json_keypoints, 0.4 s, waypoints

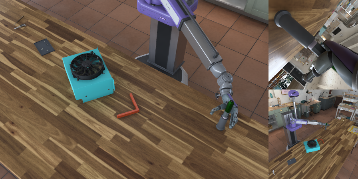R 588 751 141, 99 -8 -9, 7 98 -16, 93, tips 15 -10 122, 21 103 119, 4 105 123, -13 105 120, -28 101 99. Base. Camera 1489 863 1344, -51 -37 -77, -59 81 0
{"arm": {"points": [469.4, 760.7, 152.6, 584.5, 694.8, 150.4, 592.3, 806.2, 132.5], "thumb": [15.2, -9.9, 121.8], "index": [20.9, 103.3, 119.1], "middle": [4.3, 105.2, 123.2], "ring": [-12.7, 105.3, 119.7], "little": [-28.3, 101.2, 98.6]}, "base": [0.0, 0.0, 0.000]}

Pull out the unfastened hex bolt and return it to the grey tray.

{"arm": {"points": [421.7, 764.5, 158.4, 536.8, 698.6, 156.1, 544.7, 810.0, 138.3], "thumb": [15.0, -9.7, 122.5], "index": [20.9, 103.2, 119.5], "middle": [4.3, 105.4, 123.1], "ring": [-12.6, 104.5, 119.8], "little": [-28.3, 100.8, 98.7]}, "base": [-0.1, 0.0, 0.000]}
